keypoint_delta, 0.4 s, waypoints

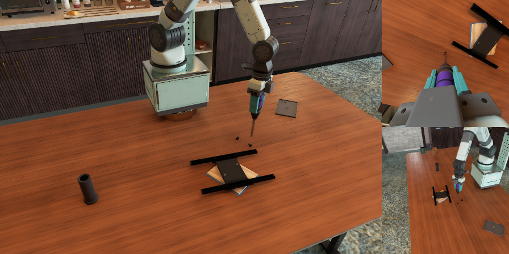R 242 554 873, 0 100 -1, -61 -1 -80, 37. Camera 1505, 0 59 80, 100 1 0

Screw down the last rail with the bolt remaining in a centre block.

R499521501478501471523501529
